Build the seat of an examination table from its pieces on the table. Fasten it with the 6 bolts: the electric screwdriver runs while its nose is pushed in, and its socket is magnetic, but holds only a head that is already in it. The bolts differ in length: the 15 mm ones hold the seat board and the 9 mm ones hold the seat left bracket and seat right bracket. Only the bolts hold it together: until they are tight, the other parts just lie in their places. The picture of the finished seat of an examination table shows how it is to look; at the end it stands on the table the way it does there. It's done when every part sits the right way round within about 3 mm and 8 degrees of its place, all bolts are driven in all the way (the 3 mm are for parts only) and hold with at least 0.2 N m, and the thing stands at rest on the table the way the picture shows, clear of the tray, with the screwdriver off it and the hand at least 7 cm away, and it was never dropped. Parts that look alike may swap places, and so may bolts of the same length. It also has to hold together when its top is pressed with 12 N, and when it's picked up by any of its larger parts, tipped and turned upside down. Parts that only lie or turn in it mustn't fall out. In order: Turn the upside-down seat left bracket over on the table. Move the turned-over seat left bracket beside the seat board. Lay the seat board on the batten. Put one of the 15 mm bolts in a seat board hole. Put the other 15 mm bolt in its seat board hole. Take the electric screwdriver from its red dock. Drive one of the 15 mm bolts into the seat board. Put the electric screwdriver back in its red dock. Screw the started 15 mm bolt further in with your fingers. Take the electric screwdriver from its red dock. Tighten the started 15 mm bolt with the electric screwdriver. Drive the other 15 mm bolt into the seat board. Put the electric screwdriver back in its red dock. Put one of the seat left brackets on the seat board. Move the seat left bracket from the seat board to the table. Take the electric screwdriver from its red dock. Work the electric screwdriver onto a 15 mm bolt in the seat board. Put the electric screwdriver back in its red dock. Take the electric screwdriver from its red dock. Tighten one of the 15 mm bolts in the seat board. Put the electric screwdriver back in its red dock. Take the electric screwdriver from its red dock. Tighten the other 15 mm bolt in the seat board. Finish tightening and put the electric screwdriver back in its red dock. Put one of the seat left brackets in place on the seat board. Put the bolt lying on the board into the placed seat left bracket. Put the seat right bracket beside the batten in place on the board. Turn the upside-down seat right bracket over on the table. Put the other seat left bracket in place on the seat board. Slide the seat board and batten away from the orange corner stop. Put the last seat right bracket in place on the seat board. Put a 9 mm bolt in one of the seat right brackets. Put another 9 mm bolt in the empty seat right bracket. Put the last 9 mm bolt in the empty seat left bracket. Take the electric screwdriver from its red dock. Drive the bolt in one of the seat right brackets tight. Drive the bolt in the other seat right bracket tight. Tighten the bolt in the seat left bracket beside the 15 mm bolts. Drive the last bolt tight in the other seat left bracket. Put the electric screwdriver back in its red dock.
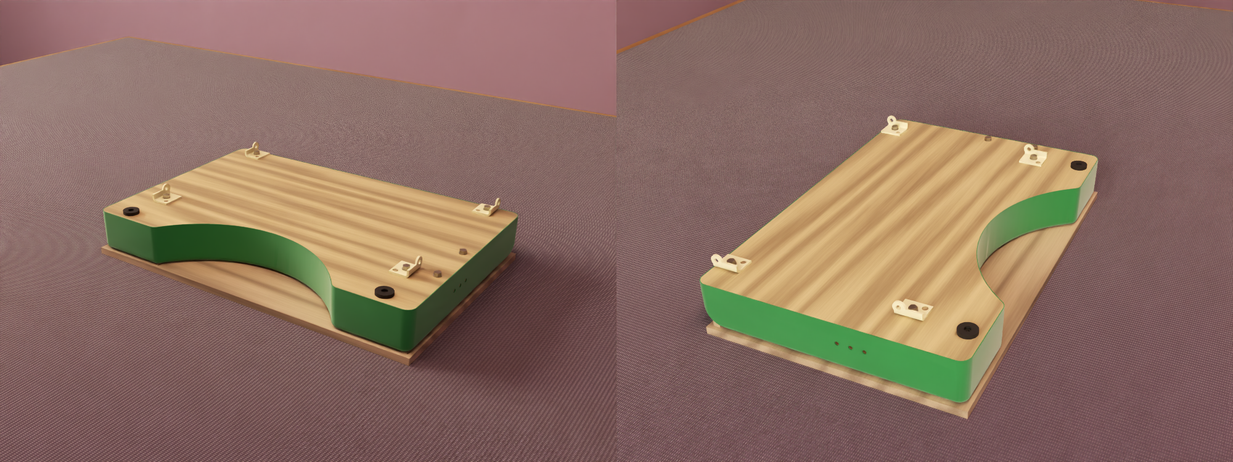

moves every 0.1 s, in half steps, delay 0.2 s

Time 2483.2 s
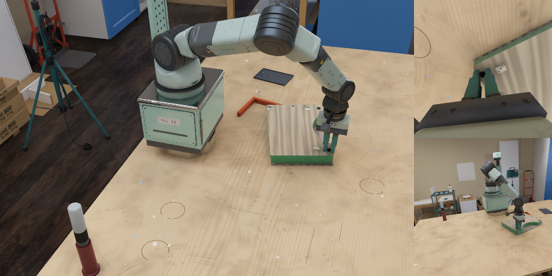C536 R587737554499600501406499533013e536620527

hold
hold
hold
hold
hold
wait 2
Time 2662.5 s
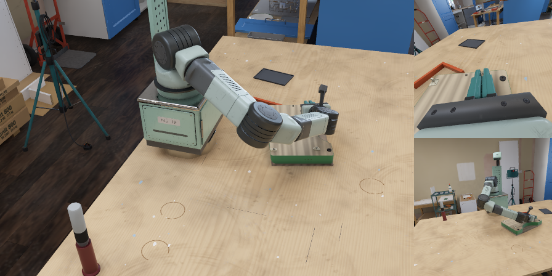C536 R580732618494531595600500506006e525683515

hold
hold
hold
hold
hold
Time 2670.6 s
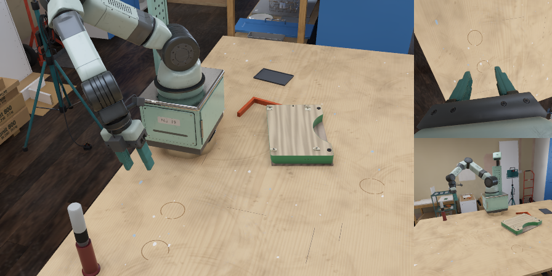C536 R443688477521598501592480468052e402598545

R416480424500508517500e511518458
R415476422500506517500
R416478424502506516500
R425484431501506515500
R442498444500504513500e511532454
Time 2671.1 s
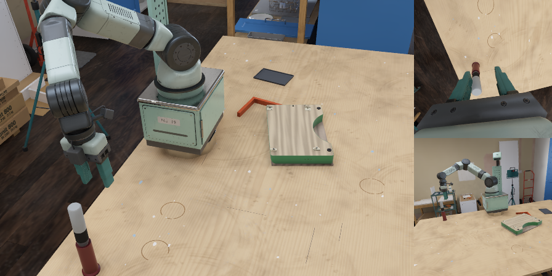C536 R420682457508600499592492462052e405603534

R464512464501502508500
R484520484499502504500
R494514496
R499506498
hold
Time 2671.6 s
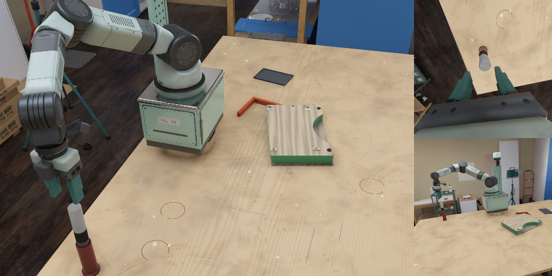C536 R409683447500600500591500459052e406608528

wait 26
R500500500500500500497
R505512502
R510528503500500500506
R510544503
R508554504
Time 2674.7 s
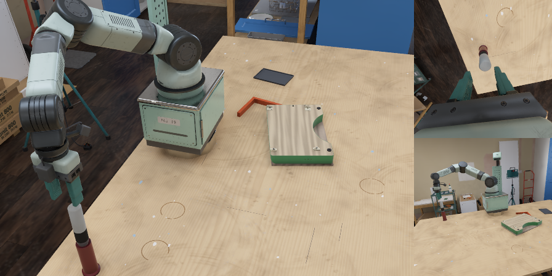C536 R410685448500600499591500459048e406609527

R503562503e488528491
R503562501
R501562502
R501558502
R501548502
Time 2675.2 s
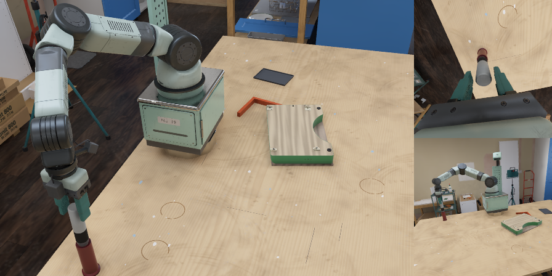C536 R411699448500600499591500459048e404615525

R500534500e494520494
R502516499
R500506500
hold
R500500500500500500460
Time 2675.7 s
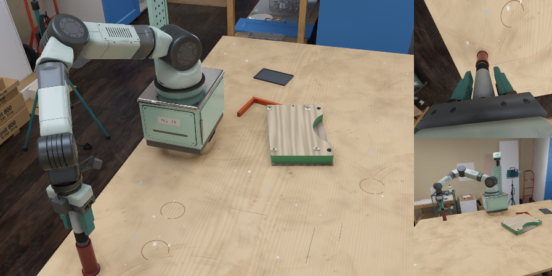C536 R411709448500600499591500459048e403619524

R500500500500500500460
R500500500500500500460
R502500499500500500490
R504500499500500500490
R504500499499500498490
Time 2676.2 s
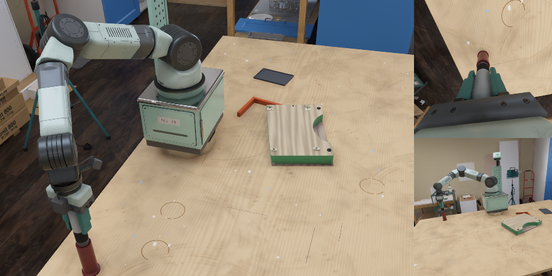C536 R411709449500600500591500459032e403619524

R504500499499498498490
hold
hold
R504500499499500498500
hold
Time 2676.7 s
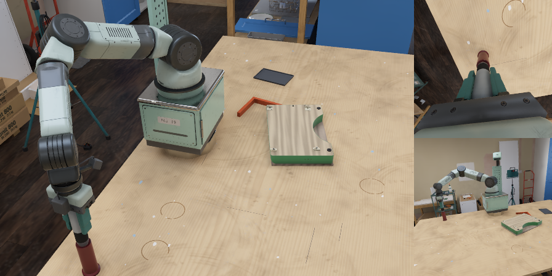C536 R411709449499600500591501460032e403619523

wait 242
R504498499
R504484499
R504464499
R502430499
R497402499e509458520
R497386499
R500386500
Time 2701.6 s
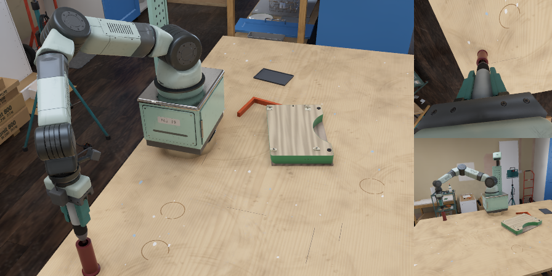C536 R411696448500600499592500460032e405612526

R522412515500496500500e515454524
R550446540500488500500
R574480559500482500500
R585498566502480499500e510456539
R586506569502480499500
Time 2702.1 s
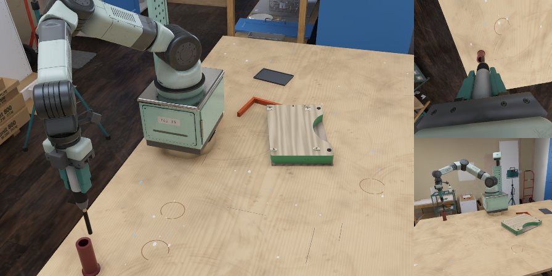C536 R420678455500600499594500466032e408600534

R590508574502480499500e512462534
R592506574500480500500
R588506571500480500500
R588506569502480499500e522470520
R588506571502480499500
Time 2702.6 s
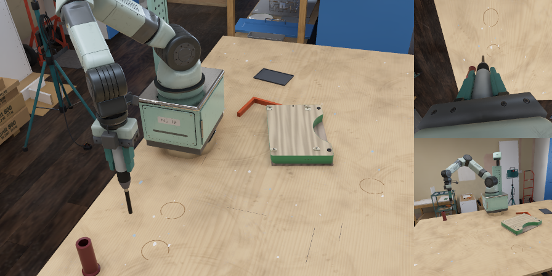C536 R443680473500600499599500484032e413589542

R588504571501480497500e524474513
R587504571499480498500
R587506571500480500500e530476506
R584508570502480499500
R584508570502482499500
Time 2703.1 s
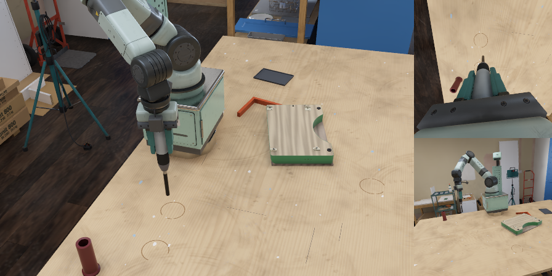C536 R465682492500600499600500502032e420582545

R588508571502480499500e543480489
R592508567500480500500
R592508563499480498500e550488474
R593508559499480498500
R597508559502480499500
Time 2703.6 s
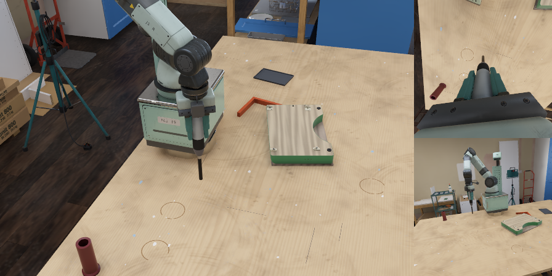C536 R488685509500600500598500519032e432577542

R596506555502480499500
R599506558500480500500e580498461
R595506564500480500500
R589506573502480499500
R585506578501480497500e585500483
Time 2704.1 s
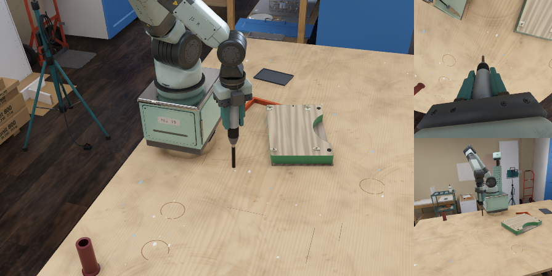C536 R512687524499600500593501536032e451575533

R579506580499482498500
R582506583500480500500e593506488
R581506580502480499500
R576510573502482499500
R564516562500484500500e584520492
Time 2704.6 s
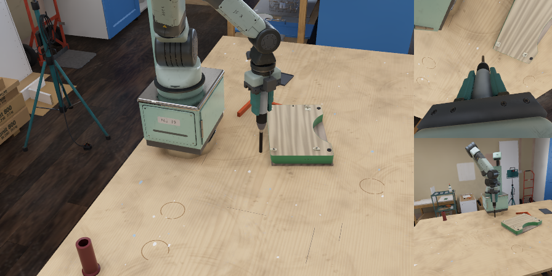C536 R534689545499600501585500552032e475576529

R544522542500488500500
R522528520
R508522504
hold
hold
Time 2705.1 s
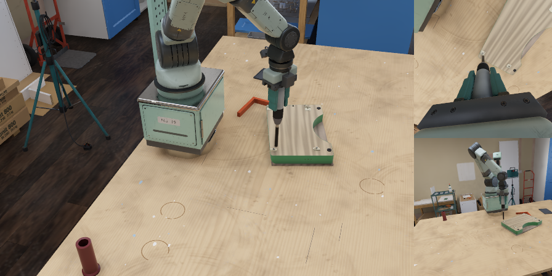C536 R544695555499600501581500559032e491580528

hold
R500498500
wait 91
R499500503
R495502504
R494504506
R492504507
R494504506
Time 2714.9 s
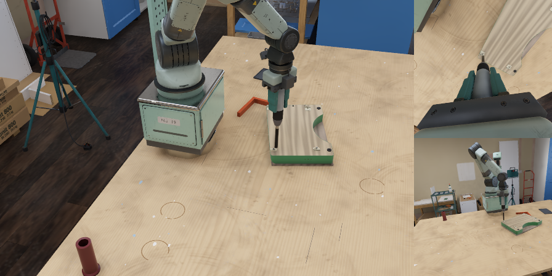C536 R543695555499600501581500559032e491580528

R495504504
R499504503
hold
R500502500
R498504501
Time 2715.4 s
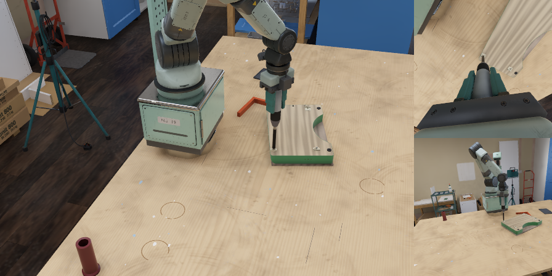C536 R542697556499600501581500559032e492580528

R498504501
R498502501
R497502499
hold
R499502498
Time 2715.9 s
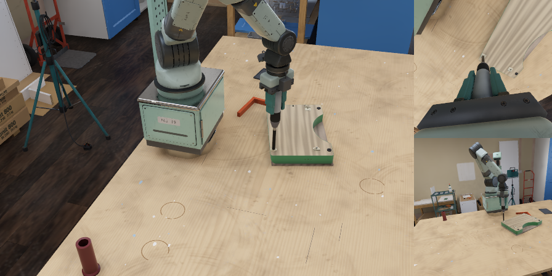C536 R541698556499600501581500559032e492580528

R500502500
R500498500
hold
hold
hold
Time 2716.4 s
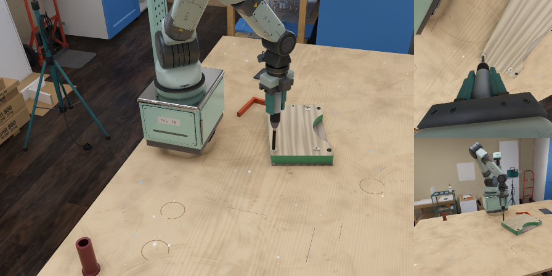C536 R541698556500600501581500559032e492580528

hold
hold
hold
hold
hold
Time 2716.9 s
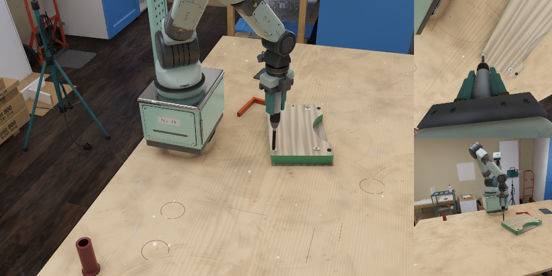C536 R541698556500600501581500559032e492580528

hold
R500500500
R500504500
R500506500
R500508500
R500508500
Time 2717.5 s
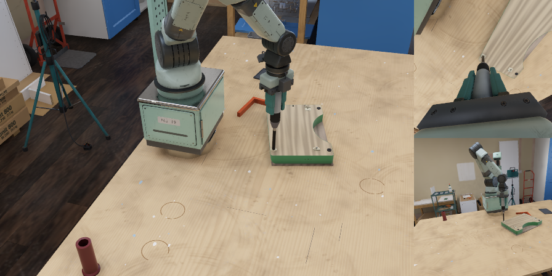C536 R542698556500600501581500559032e493580528

R500508500
hold
R499506498
R497506499
hold
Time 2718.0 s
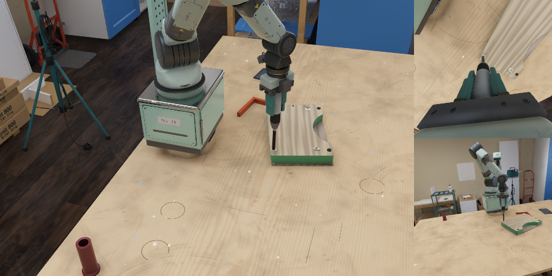C536 R542699556499600501581500559032e494581528

hold
hold
R500506500
hold
hold
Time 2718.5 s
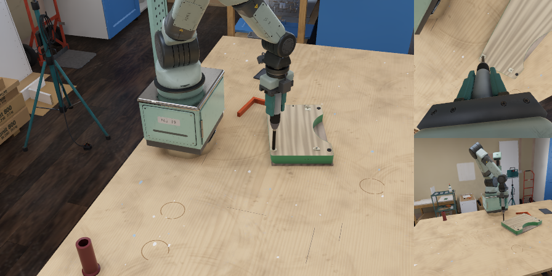C536 R542699556500600501581500559032e493581528

hold
R499506498
hold
hold
hold
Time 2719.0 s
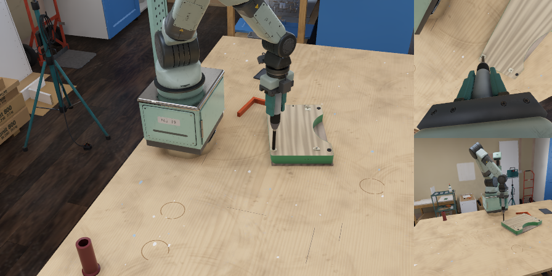C536 R542699556499600501581500559032e494581528

hold
R498506501
hold
hold
R499506498
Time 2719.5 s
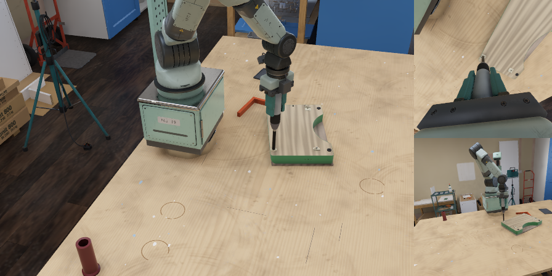C536 R542700556500600501581500559032e494581528

hold
hold
hold
hold
R500506500
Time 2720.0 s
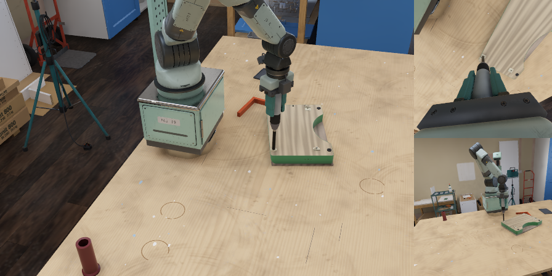C536 R542700556499600501581500559032e494581528

hold
hold
R499506498
hold
hold
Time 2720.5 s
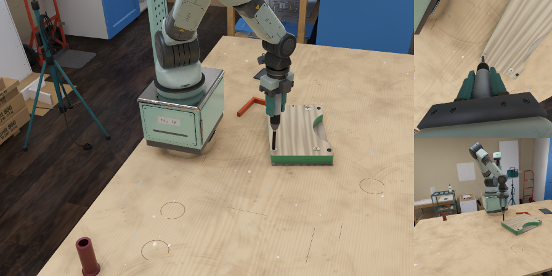C536 R542700556499600501581500559032e494581528

hold
R500506500
hold
R499506498
hold
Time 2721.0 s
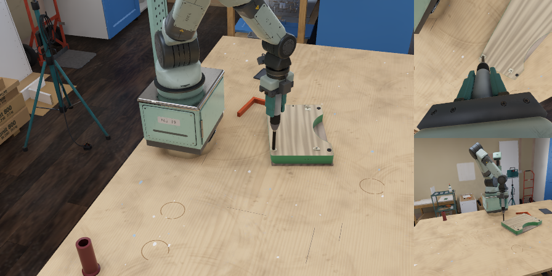C536 R542700556499600501581500559032e494581528

hold
hold
hold
hold
hold
